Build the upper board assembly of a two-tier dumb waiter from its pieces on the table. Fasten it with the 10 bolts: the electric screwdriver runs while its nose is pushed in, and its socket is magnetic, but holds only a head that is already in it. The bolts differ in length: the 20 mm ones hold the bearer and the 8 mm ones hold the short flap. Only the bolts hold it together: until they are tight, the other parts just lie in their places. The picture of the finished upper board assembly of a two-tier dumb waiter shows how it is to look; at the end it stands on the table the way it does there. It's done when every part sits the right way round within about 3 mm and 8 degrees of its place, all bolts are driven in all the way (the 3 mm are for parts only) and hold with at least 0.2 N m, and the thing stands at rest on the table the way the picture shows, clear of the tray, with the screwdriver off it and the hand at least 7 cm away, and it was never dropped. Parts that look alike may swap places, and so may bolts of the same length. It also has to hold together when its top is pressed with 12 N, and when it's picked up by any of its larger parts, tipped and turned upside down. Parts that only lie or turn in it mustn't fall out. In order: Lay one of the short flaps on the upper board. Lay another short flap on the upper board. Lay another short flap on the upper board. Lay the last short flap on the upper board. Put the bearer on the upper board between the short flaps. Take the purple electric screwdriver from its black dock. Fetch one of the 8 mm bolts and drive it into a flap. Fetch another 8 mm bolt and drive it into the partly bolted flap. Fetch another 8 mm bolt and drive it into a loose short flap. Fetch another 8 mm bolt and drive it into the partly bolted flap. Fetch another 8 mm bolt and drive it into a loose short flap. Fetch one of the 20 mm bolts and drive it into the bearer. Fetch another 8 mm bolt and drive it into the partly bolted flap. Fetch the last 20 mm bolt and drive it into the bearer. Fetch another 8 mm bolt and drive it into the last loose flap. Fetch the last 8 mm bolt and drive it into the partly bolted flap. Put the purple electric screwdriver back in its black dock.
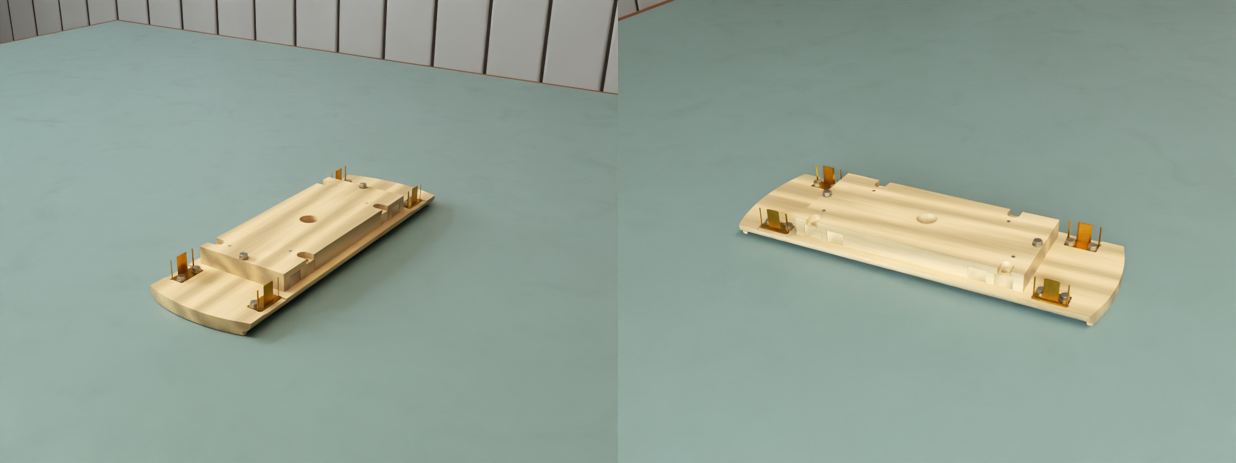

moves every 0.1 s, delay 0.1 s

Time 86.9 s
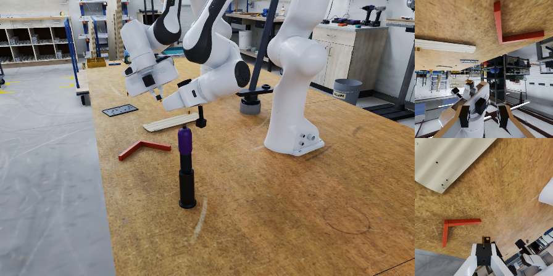C526 R449592518534590474594470518000e469481622 L470584483430547554438499421037e562463492

R495516505493466515500 L510503479
R495517506495466515500 L506503488
R496516506495466514500
R496515506496465513500
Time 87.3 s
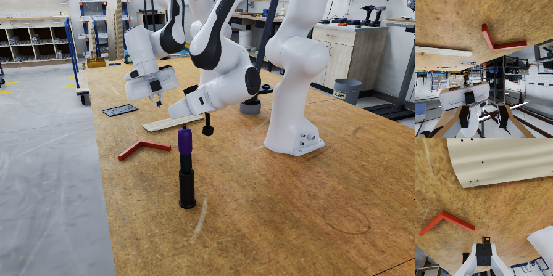C526 R448599520525595481575494566000e466483621 L473585477430547554438499421037e561463491

R495516508497465513500
R496516507497465512500
R495516506498465511500
R495516506500464511500 L500500499
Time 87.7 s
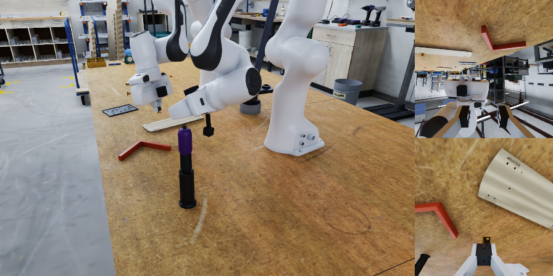C526 R446605523516598487536506593000e464486619 L473585477430547554439499421037e561463491

R494516507501464510500
R495516507501464509500e498506494
R494517508502465508500
R496515507502467507500
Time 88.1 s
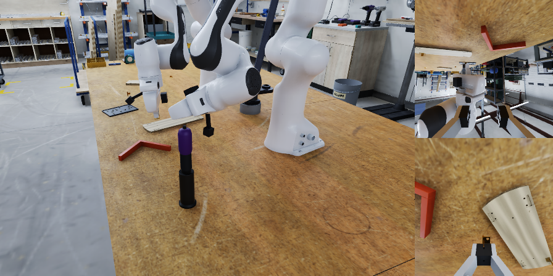C526 R443612526507600495480506598000e462489617 L473585476430547554439499421037e561463491

R496515506502473506500
R498515504502481504500
R499514502501490503500
R499512501501496501500
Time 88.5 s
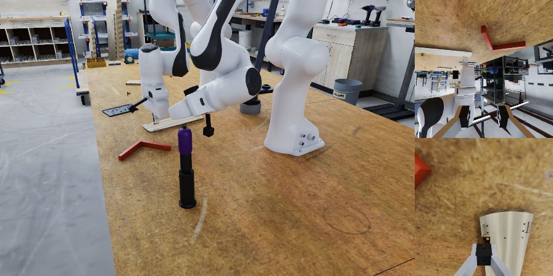C526 R442619528500600500446500584000e461492614 L473585476430547554439499421037e561463491

R500508499500499500500
R500505499
hold
hold
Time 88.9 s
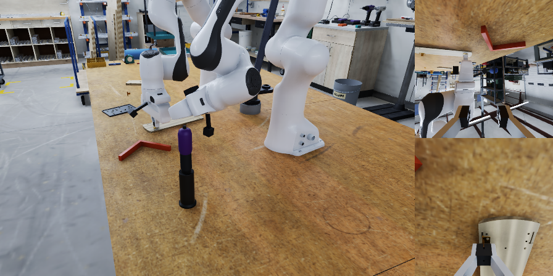C526 R442622528500600500444500583000e460494613 L473585476430547554439499421037e561463491

hold
R500500500500499500500
hold
hold
hold
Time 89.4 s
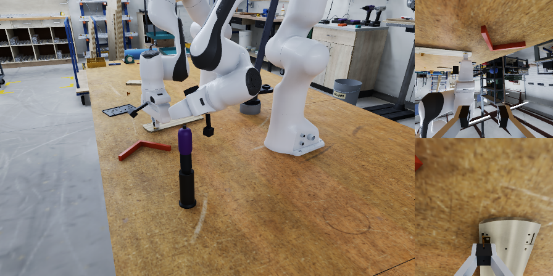C526 R442622528499600500443500582000e460494613 L473585476430547554439499421037e561463491

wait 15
R500501500
R500503500
R500504500
R500503500
R500502500
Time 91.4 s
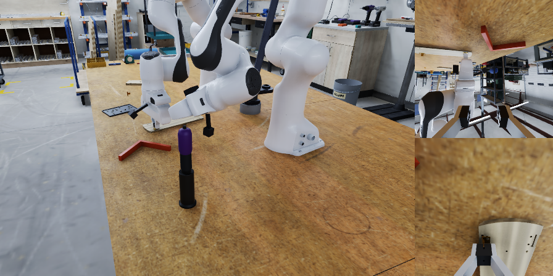C526 R442623528499600500443500582000e460495613 L473585476430547554439499421037e561463491

R501502500
hold
R501501500
hold
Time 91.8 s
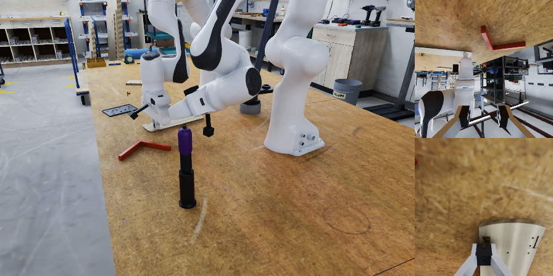C526 R442624528499600500443500582000e460495612 L473585476430547554439499421037e561463491

hold
hold
hold
R500501499
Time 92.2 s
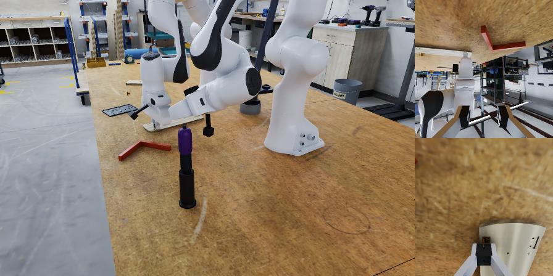C526 R442624528499600500443500582000e460495612 L473585476430547554439499421037e561463491

hold
hold
R499502500
hold
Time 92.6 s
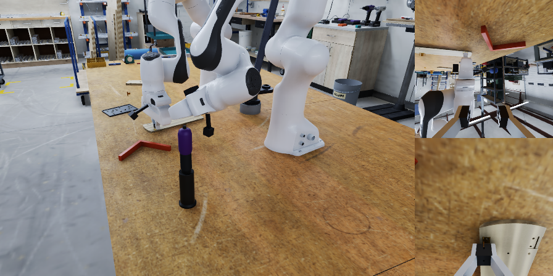C526 R442624528499600500443499582000e460495612 L473585476430547554439499421037e561463491

hold
hold
hold
hold
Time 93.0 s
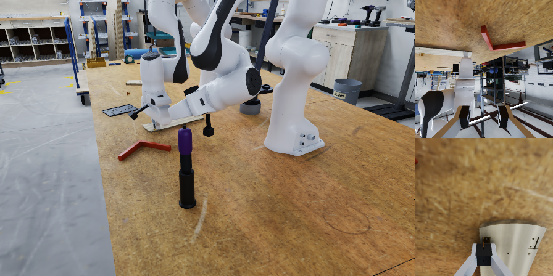C526 R442624528499600500443500582000e460495612 L473585476430547554439499421037e561463491

hold
hold
hold
hold
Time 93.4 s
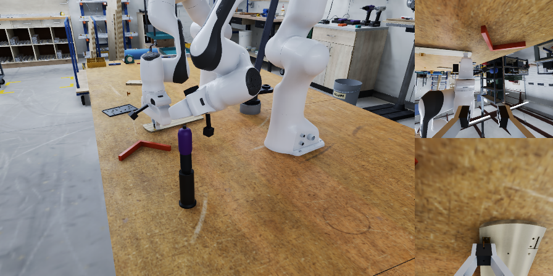C526 R442624528499600500443500582000e460495612 L473585476430547554439499421037e561463491

hold
hold
hold
hold
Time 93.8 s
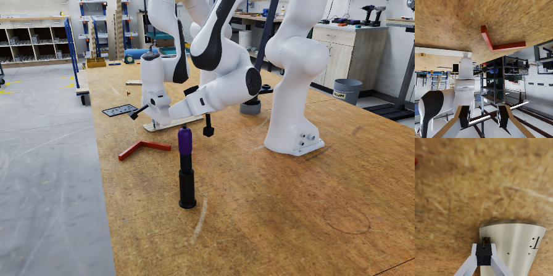C526 R442624528499600500443500582000e460495612 L473585476430547554439499421037e561463491

hold
hold
hold
hold
hold
hold
hold
hold
hold
hold
R500502500
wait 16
R500502500500500500514
R500502500500500500512
hold
hold
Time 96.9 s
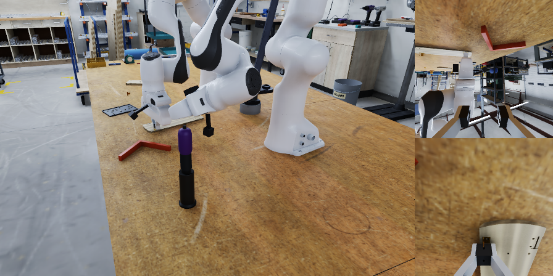C526 R442624528499600500443499582013e459495612 L473585476430547554439499421037e561463491

hold
R499498500
R499497500
R500494501
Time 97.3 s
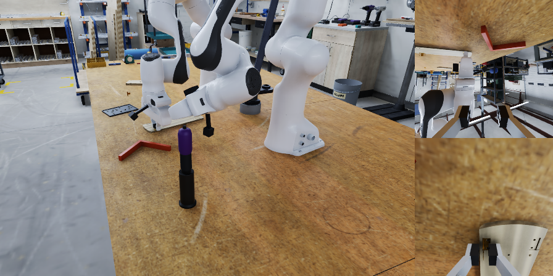C526 R442624528499600500443500582012e460495612 L473585476430547554439499421037e561463491

R501491501
R498489504500503500500
R495488508500506500500
R491487518500514500500
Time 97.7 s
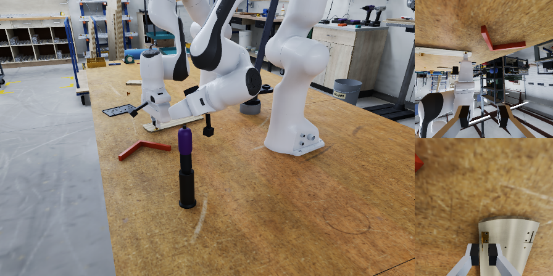C526 R441620529499600500446500584012e461492615 L473585476430547554439499421037e561463491

R487487528500521500512
R481489536500527500500
R479491540500530500500 L500500501
R477492543500533499500
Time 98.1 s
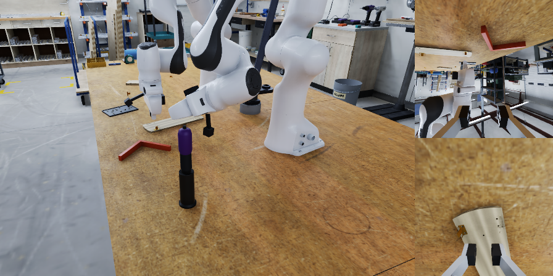C526 R435615542499600500477500597024e463484623 L473585476430547554439499421037e561463491

R475492546501535499500
R474493546501535500500
R476493545501535500500
R477493546500535500500
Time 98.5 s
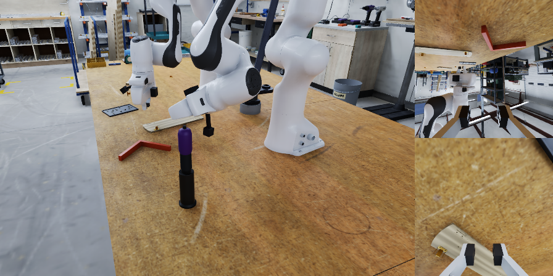C526 R425612561499600500529500596024e466477632 L473585477430547554439499421037e561463491

R478493547500534500500
R477495547501534499500
R476498546501535499500
R476500546501535500500
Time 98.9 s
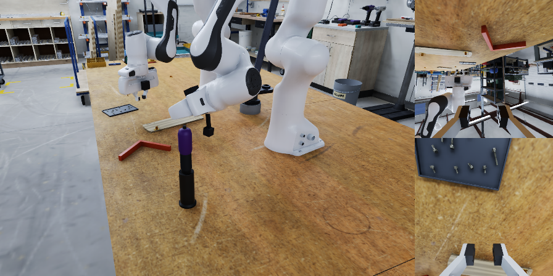C526 R415609582500600500574500568024e468473639 L473585477430547554439499421037e561463491

R477501546501535500500e502496509
R476501547500535500500
R476503546500535500500
R477505545501533500500
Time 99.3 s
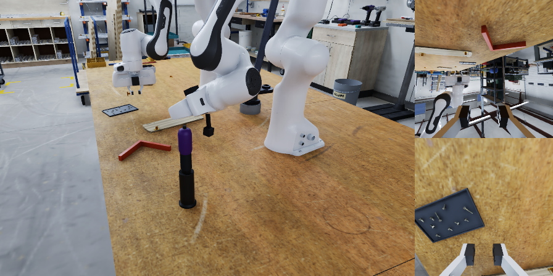C526 R405610602500600499598500520024e467472644 L473585477430547554439499421037e561463491

R479505544501532500500
R478506544501533500500
R477506545501534500500
R476506545500534500500
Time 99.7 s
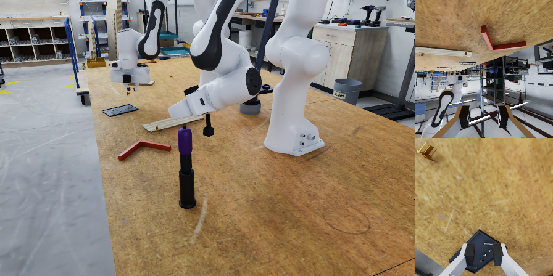C526 R396612621500600500595500469024e463473646 L473585477430547554439499421037e561463491

R476504544500534501500
R479505542501532500500
R481506537501527500500
R486505527500519500500
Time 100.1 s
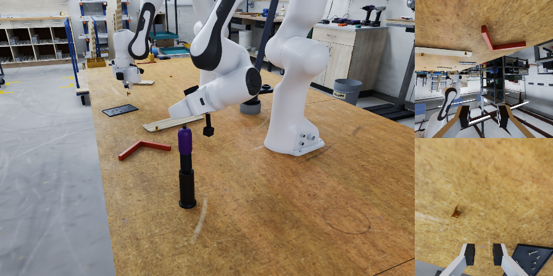C526 R386614640500600500569500427024e458476649 L473585477430547554439499421037e561463491

R492502516500512500500
R496500507501506501500
hold
hold
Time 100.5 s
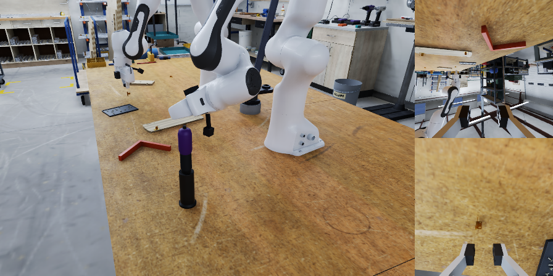C526 R383615647500600500556500417024e456476649 L473585477430547554439499421037e561463491

R500500500500499500500
hold
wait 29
R500501500
R499504501
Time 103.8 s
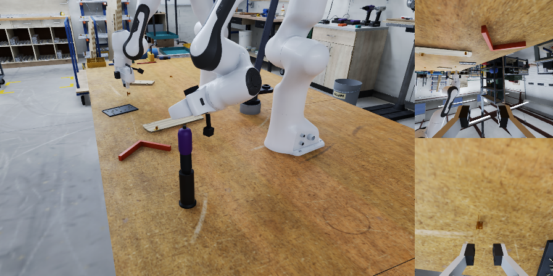C526 R383615647500600500556500417024e456477649 L473585477430547554439499421037e561463491

R498508501
R497513501500501500500
R496517501
R498517502
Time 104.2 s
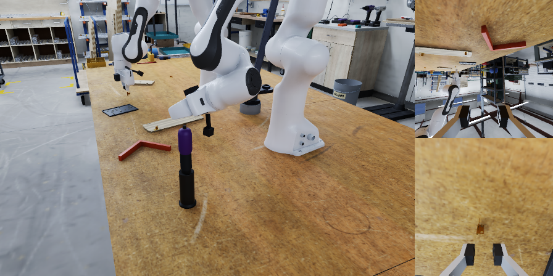C526 R382621647500600500556500417024e452480648 L473585477430547554439499421037e561463491

R500514501
R499509502
R499506501
R500503501
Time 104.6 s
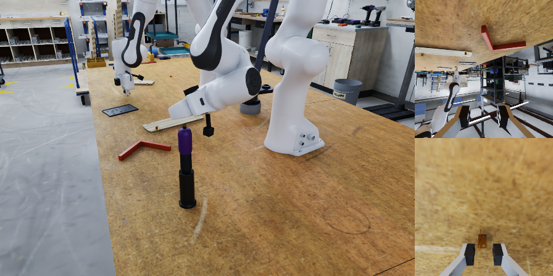C526 R382625648500600500556500417024e448483647 L473585477430547554439499421037e561463491

R501502501
R500502501
hold
hold
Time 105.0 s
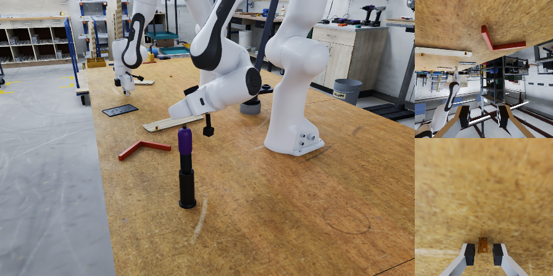C526 R382626648500600500556500417024e447483647 L473585477430547554439499421037e561463491

R499500500500500500476
hold
R500500500
hold
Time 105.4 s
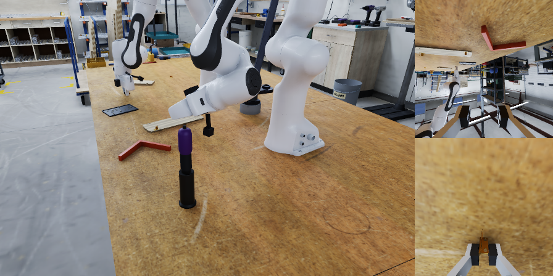C526 R382626648500600500556500417011e447483647 L473585477430547554439499421037e561463491

hold
R500498500
R500495500
R499489501
R499485501
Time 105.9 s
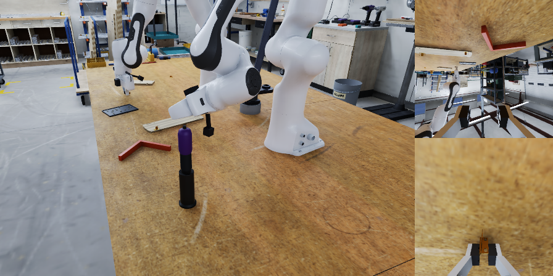C526 R382624648500600500556501417011e449482648 L473585477430547554439499421037e561463491

R500485500
R500488499
R500493500
hold
